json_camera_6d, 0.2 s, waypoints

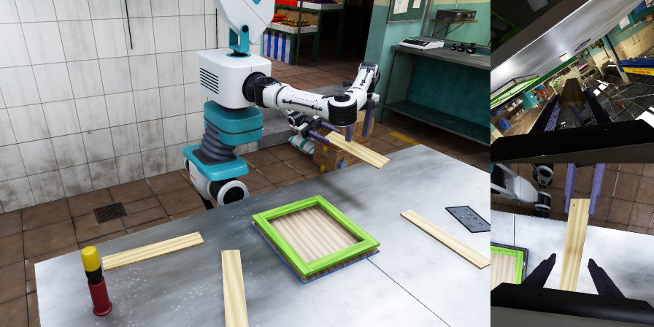R 445 -110 1444, -1 88 47, 86 -23 45, 80. L 379 -115 1570, 51 41 -76, 79 -57 23, 57. Base. Camera 1555, 2 -88 -47
{"right": {"position": [0.445, -0.110, 1.444], "rotation": [-0.506, -0.413, 0.757, 0.862, -0.232, 0.450], "gripper": 0.080}, "left": {"position": [0.379, -0.115, 1.570], "rotation": [0.338, 0.716, 0.611, 0.793, -0.566, 0.225], "gripper": 0.057}, "base": [0.000, 0.000, 0.000]}

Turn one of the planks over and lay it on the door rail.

{"right": {"position": [0.445, -0.110, 1.444], "rotation": [-0.506, -0.414, 0.757, 0.863, -0.232, 0.450], "gripper": 0.080}, "left": {"position": [0.378, -0.115, 1.569], "rotation": [0.086, 0.851, 0.518, 0.856, -0.329, 0.398], "gripper": 0.047}, "base": [0.000, 0.000, 0.000]}
